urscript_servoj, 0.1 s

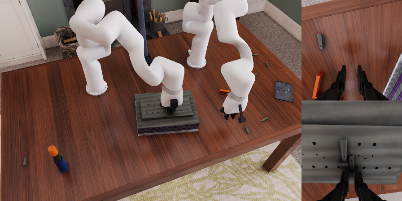R joints 8 14 33 122 -12 46 -118, 436 -23 870, 0 -1 -100, 24 97 -1, 11. L joints 36 19 -29 122 14 42 -12, 550 258 839, 0 0 -100, -18 -98 0, 26. Camera 1114 -388 1861, -60 23 -77, 35 94 1
servoj([0.1310, 0.2528, 0.5772, 2.1348, -0.2052, 0.8108, -2.0657]) # right
rq_move(223) # right
servoj([0.6350, 0.3372, -0.5061, 2.1212, 0.2464, 0.7376, -0.2071]) # left
rq_move(180) # left

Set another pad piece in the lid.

rq_move(180) # right
